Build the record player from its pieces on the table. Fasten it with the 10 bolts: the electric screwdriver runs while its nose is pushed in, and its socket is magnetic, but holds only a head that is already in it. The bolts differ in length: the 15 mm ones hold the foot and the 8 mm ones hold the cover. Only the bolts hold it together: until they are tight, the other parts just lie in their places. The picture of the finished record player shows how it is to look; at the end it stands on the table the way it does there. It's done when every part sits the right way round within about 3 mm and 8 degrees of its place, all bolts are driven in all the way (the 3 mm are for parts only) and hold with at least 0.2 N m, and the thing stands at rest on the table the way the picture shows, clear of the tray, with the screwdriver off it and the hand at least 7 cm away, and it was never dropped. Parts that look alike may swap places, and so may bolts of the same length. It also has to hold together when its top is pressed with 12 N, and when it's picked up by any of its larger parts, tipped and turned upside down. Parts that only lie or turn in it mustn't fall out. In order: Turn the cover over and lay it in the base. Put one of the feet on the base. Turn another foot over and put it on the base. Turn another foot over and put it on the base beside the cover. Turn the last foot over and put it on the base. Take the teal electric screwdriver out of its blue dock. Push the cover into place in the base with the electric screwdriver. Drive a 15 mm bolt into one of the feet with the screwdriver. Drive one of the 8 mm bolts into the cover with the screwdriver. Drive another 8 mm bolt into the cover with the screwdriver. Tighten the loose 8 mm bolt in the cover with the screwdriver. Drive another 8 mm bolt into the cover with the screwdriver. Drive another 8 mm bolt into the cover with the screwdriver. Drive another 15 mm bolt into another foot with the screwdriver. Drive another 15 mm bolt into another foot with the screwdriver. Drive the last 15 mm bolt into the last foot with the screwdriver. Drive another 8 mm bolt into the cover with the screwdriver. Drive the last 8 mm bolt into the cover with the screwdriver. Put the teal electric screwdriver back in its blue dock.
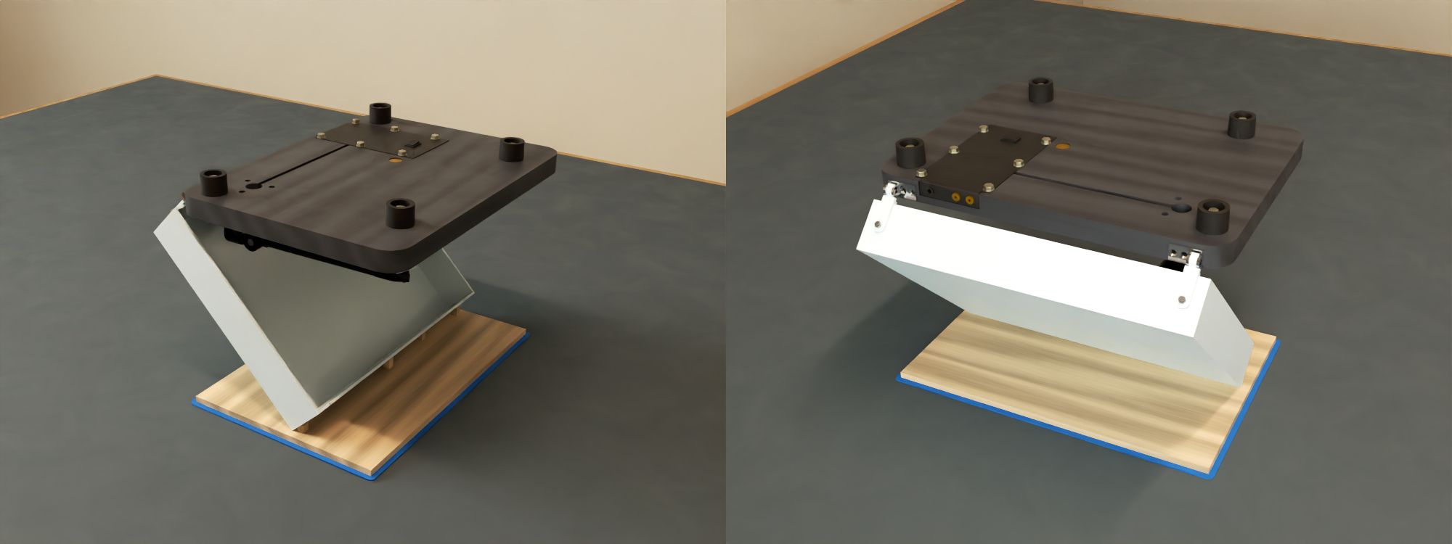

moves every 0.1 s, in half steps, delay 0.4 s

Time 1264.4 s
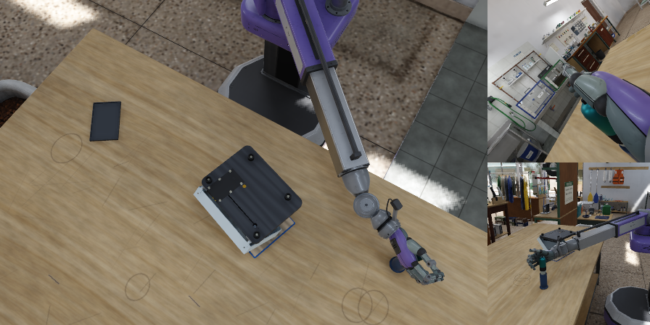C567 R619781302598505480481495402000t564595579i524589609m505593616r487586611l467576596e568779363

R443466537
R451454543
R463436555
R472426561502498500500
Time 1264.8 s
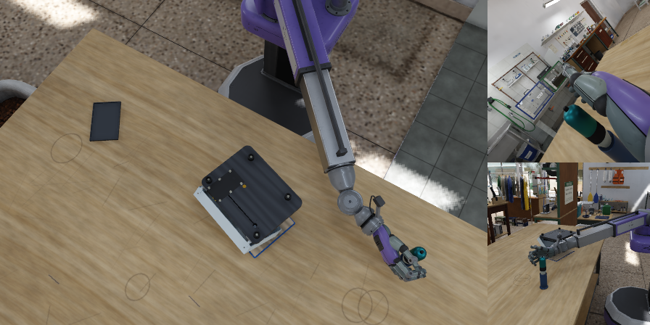C567 R607781304598505480480495402000t564595579i524589609m505593616r487586611l467576596e558778366

R479422563
R481424563500500500500
R483434556
R487446547
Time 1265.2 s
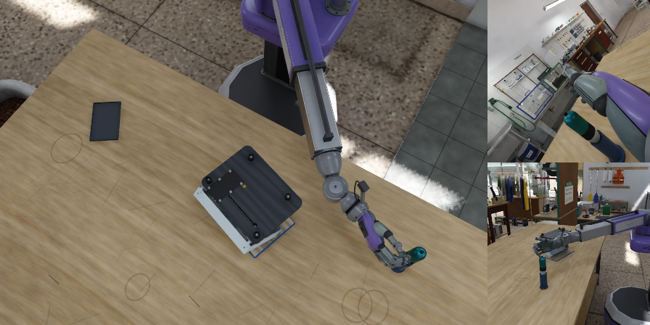C567 R598772312598505480480495402000t564595579i524589609m505593616r487586611l467576596e549771374

R490462532
R493474520
R495486512
hold
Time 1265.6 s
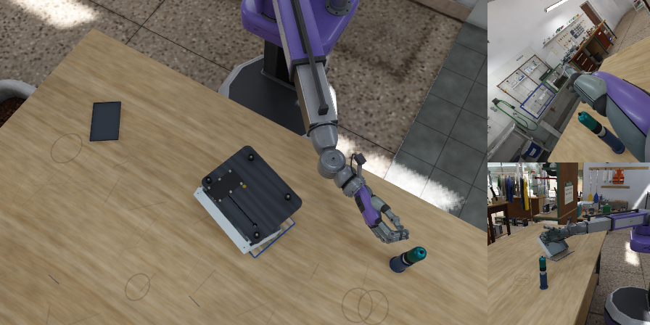C567 R594758324598506480480496402000t564595579i524589609m505593616r487586611l467576596e546758387

R499496502
hold
hold
R499498502498500500500
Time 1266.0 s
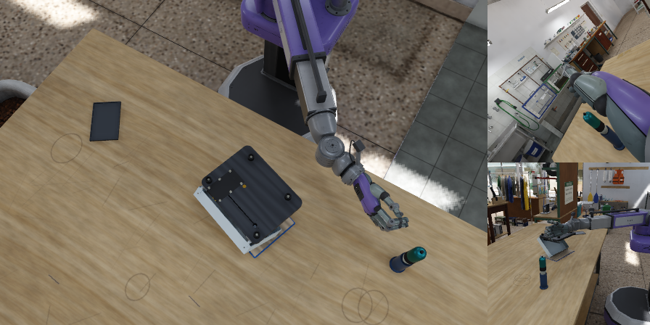C567 R592752329598506480480496402000t564595579i524589609m505593616r487586611l467576596e544754391

hold
hold
hold
hold
hold
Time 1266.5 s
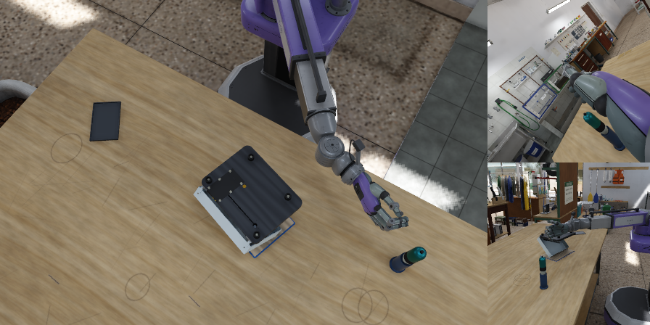C567 R592752329598506480481495402000t564595579i524589609m505593616r487586611l467576596e544754391

hold
hold
hold
hold
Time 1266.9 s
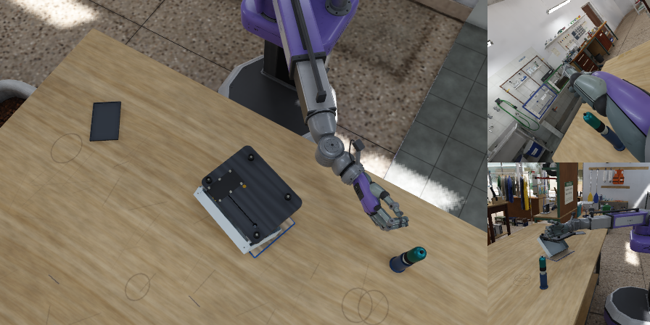C567 R592752329598506480481495402000t564595579i524589609m505593616r487586611l467576596e544754391

hold
hold
hold
hold
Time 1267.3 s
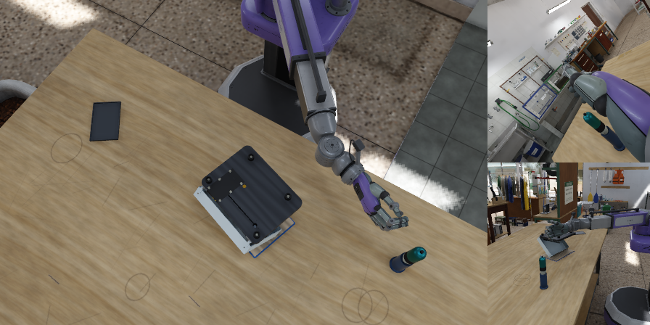C567 R592752329598506480481495402000t564595579i524589609m505593616r487586611l467576596e544754391

done
